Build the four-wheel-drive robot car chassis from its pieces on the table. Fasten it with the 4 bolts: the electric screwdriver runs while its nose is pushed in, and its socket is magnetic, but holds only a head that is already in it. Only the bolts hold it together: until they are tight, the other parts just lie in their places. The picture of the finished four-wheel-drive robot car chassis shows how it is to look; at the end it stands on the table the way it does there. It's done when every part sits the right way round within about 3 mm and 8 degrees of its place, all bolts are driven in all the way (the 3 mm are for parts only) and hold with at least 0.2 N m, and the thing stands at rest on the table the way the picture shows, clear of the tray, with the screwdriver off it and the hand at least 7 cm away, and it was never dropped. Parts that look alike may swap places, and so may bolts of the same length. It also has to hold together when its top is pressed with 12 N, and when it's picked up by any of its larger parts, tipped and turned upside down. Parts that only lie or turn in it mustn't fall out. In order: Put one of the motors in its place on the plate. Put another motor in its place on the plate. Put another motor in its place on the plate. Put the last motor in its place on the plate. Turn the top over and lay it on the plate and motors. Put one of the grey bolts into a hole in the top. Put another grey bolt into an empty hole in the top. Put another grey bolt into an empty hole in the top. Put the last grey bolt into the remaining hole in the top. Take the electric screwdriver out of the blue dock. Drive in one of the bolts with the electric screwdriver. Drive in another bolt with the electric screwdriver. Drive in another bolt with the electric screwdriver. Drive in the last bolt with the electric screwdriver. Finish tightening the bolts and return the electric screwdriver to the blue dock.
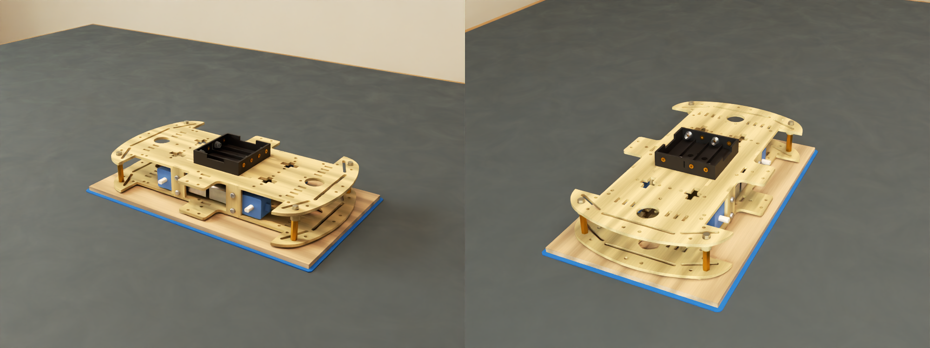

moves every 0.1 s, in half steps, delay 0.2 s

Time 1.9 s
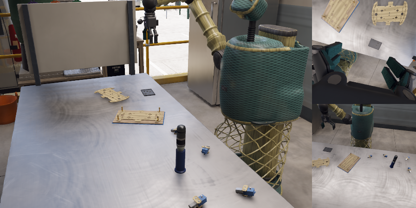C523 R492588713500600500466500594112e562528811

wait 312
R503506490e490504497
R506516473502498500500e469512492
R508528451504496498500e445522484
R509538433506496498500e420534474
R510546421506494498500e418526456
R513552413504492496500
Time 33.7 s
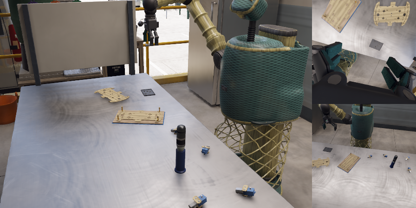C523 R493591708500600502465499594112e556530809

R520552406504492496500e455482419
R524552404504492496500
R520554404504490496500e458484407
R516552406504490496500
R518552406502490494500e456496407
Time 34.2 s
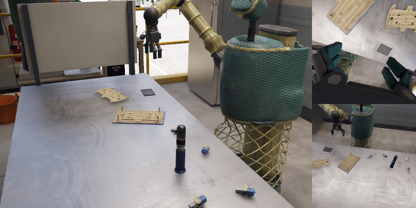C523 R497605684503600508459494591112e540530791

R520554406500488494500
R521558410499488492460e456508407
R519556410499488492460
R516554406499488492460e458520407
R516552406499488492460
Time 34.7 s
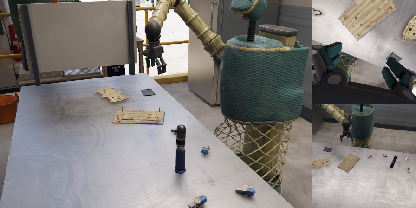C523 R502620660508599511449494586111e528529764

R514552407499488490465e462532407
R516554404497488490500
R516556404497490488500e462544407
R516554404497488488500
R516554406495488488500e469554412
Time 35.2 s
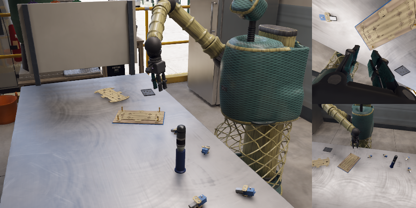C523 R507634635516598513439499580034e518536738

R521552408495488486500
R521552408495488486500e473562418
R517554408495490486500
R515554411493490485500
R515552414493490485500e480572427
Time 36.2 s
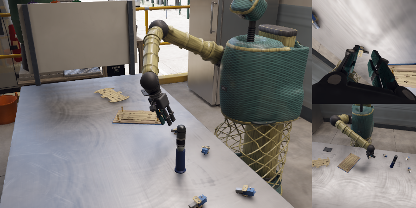C523 R515661588538592512428521566035e505569694

R502510502
hold
hold
hold
hold
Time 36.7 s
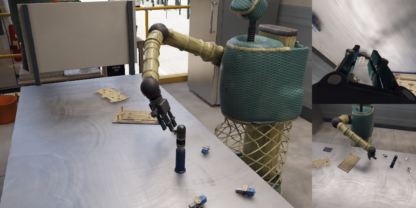C523 R517666585539591511427523565035e505571691

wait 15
R502500500
R504508502e496510502
R508516501
R508522503
R510522505
R510522505500500498500
R508518503
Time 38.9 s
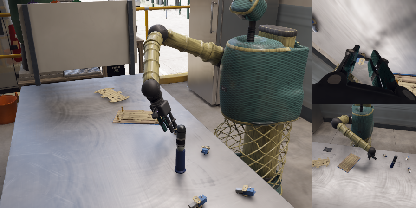C523 R518669586539591511427523565035e504573691

R504514502500500500500
R504512502
R504508500
R502504500
hold
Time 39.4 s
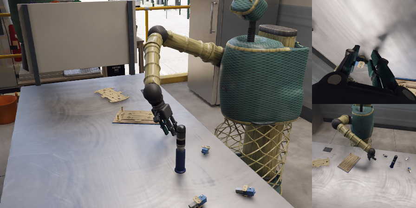C523 R520674587539591511427524565035e504575691

R502500500500500500466
hold
hold
hold
hold
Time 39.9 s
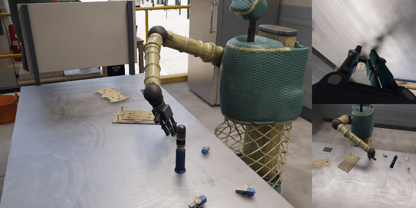C523 R520674586539591511427524565018e504575691

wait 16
R500496500
R502480502
R502458504e501480514
R497432512495500506500
R486418523487502515500
R474416546476504526500e514410597
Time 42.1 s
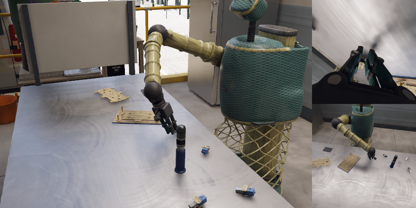C523 R520670587539591511427524565018e504573692

R463424567469504537500
R457440584463500541500e524406649
R455452590459496541500
R453460592457492540500e531438660
R451464594457488538500
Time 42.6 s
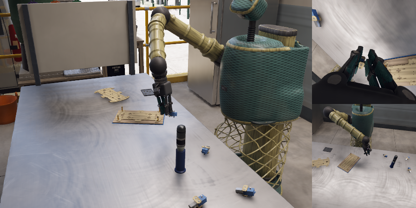C523 R513650601513598488423518561017e509549720

R454474596455482536500e531478662
R455482594455480534500e527502664
R455494592454478530500
R457502588456476526500e516540645
R462510579458474522500
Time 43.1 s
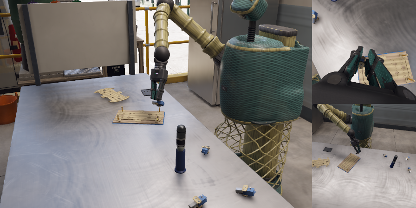C523 R500642626485584447411511544017e518540763

R468516571459474519500e495596633
R467524567459476515500
R469532565459476513500
R476544554463478511500
R485554535477484508500
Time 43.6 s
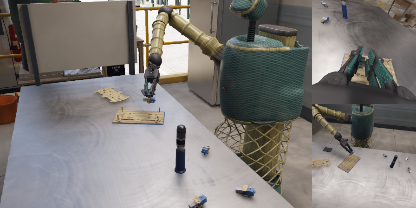C523 R490646647487553416402505518017e519559800

R491556517488492503500
R498548504
R502532500
R500516500
hold
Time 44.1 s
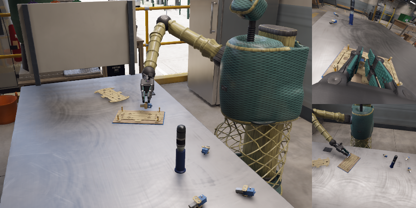C523 R487659656496534406400502505017e516575808

hold
hold
hold
hold
hold
hold
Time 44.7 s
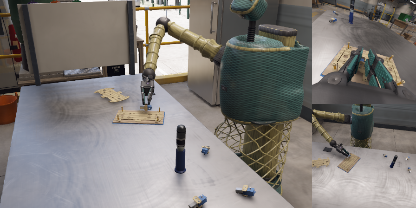C523 R486661656495535406400502506017e515577809

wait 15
R502500500
R502504500
R500510500
R500514502498500500500
R500514502
R500512502
R500510500e499522510
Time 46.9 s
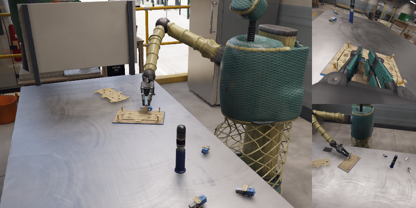C523 R487663656495534406400501505017e514579809

R502506500
R502504500
R502504500
R502504498
R500502498
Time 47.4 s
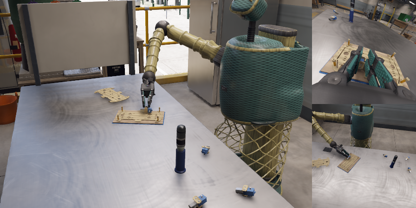C523 R487665657495534406400502506017e514584811

R500502498
hold
R500502498
R502502498
R502502498
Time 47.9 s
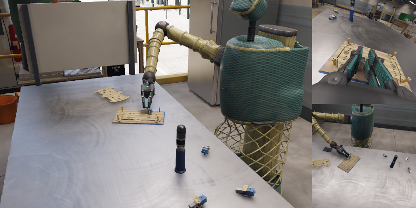C523 R487666656495534406400501506017e513585811

hold
hold
hold
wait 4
R502502498500500500500
hold
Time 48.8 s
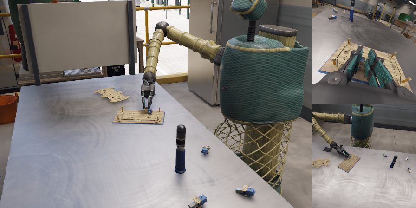C523 R487667656495534406400501506017e513585811

hold
hold
hold
hold
hold
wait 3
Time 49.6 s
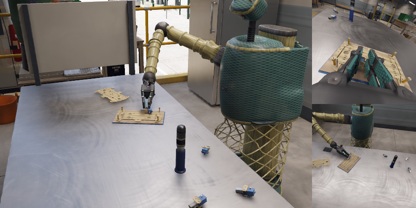C523 R487667656495534406400501506017e513586811

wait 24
R498502498
R496502498
R496502498
R496502498500500502517
hold
R498502498500502500500
hold
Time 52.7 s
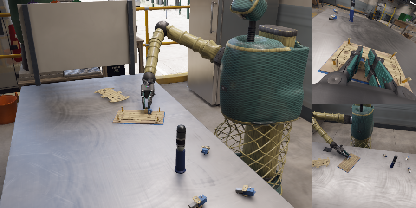C523 R486667656496534406400501505021e513584810

R500498504
R502492520
R505484536
R499470542502496504500e535432507
R491458543506494505500
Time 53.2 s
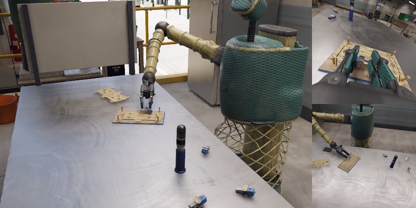C523 R486667658495534406400501506035e514584812

R481454534511488509500e535382463
R470458521513482515500
R461470513515480517500
R467486509513482515500
R480494504509488509500
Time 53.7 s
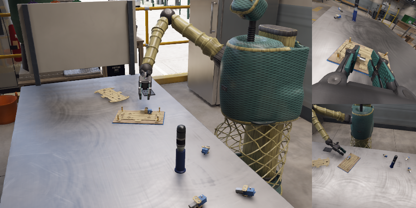C523 R483657668500539408400494498035e523560807

hold
hold
hold
hold
hold
R502500494 B499500506
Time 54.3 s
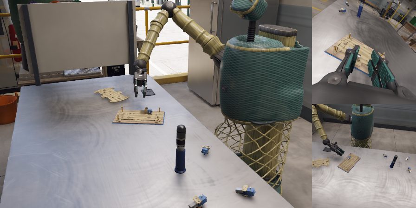C523 R478655669505545411402487488035e524549797

R503500482500498500500 B498500516
R507500461502494500500 B497500528
R510500447502490500500 B496500539
R515500441500490500500 B495500549
R518498444500490500500e478504456 B494500558
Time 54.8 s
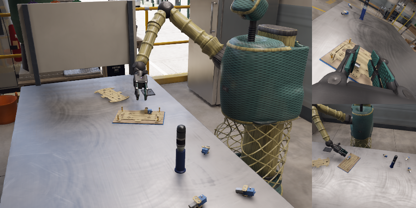C523 R481655654513546412403487479035e519549787

R518500450500492500500 B492500565
R519500456500494500500 B492500571
R521498464500494502500 B492499577
R516498471500494502500 B491499579
R512500481 B491499578
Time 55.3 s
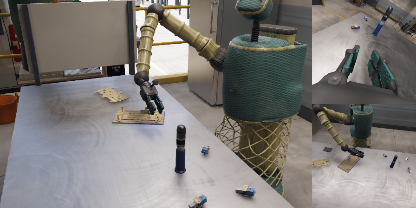C523 R505655605540546421415487450035e501548744

B491499577
B492499575
R497498506 B492499571
R489498511500502498500 B493500564
R480498520498506498500 B494500557
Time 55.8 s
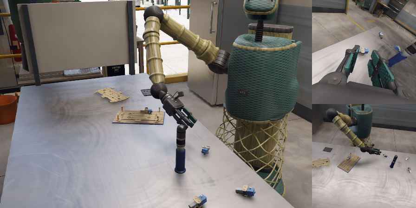C523 R543655567562546437434487426035e498548696

R470500523498508500500 B495500548
R464500527500508500500e487502541 B496500538
R458498531500508500500 B497500526
R453500534500508500500e482502552 B498500515
R449500534500510500500
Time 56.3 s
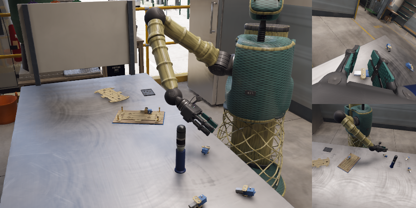C523 R563655555570545445444487418035e500548674

R454500532500508500500
R468500525500506500500e491500537
R483500513
hold
R498498500
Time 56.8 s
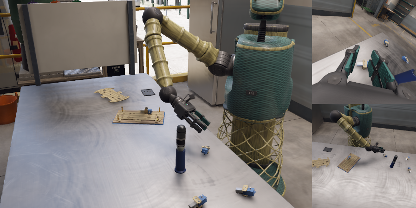C523 R554655562567545441439487422035e497549683

hold
hold
R502500500
hold
hold
R496500498500498502500
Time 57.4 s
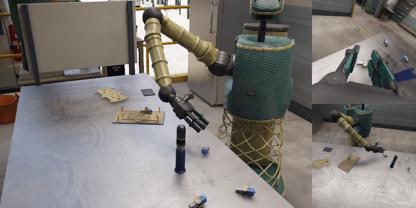C523 R553655562567545441439487422035e497548685

R487500493499492508500
R477506488499484514500
R469520484498478520500
R468534483498478520500
R479540486499484514500e510508455
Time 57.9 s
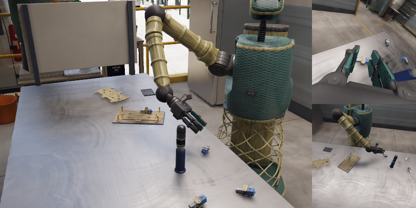C523 R549656561568550446447482417035e501545680

R493538489501492508500
R505526488
R513516489500500502500
hold
hold
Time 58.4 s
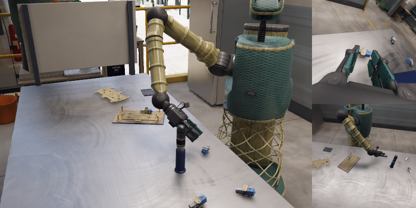C523 R546665557568556453458477412035e503547669

hold
hold
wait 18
R506502498
R513508493500498500500
R519514488
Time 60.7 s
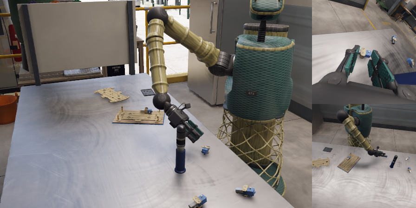C523 R547665557568556453458477412035e504547668

R523516484
R523514486e495514482
R519514488
R513510491
R509506493
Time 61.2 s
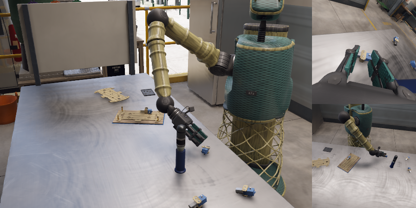C523 R552669554568556453459477412035e504549663

R506502496
R504502498
hold
hold
R500498500500500500465
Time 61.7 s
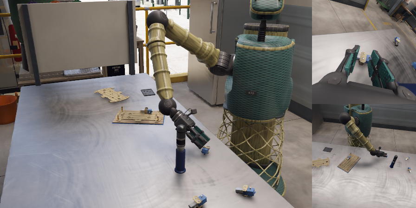C523 R554670552568556453459477412035e503551661

hold
hold
hold
hold
hold
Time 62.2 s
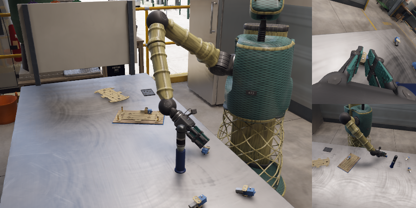C523 R554670552568556453459477412017e503551661

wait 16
R502488500
R502468500
R493452511498508504500e511464539
R472446526495522512500
R449452542496538520500e493456613
R432462552498550526500
R428474556500556528500
